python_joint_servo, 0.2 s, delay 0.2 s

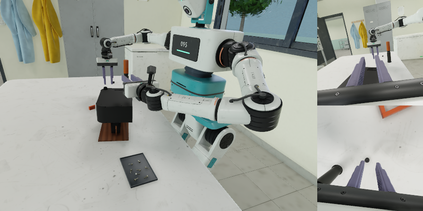R joints 102 89 -110 99 -91 83 -71, 367 -518 853, -1 0 -100, 99 -17 -1, 34. L joints 64 52 -83 112 -8 31 -104, 403 -31 1023, 0 -100 0, -100 0 0, 30. Torso joints 330. Base. Camera 676 717 1257, -46 -79 -41, -88 48 6
right.servo_j([1.781, 1.559, -1.917, 1.731, -1.587, 1.440, -1.233])
right.gripper.move(0.034)
left.servo_j([1.124, 0.911, -1.456, 1.948, -0.137, 0.539, -1.812])
left.gripper.move(0.030)
torso.move(0.330)
base.move(0.000, 0.000, 0.000)

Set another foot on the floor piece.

right.servo_j([1.684, 1.578, -1.970, 1.703, -1.615, 1.285, -1.300])
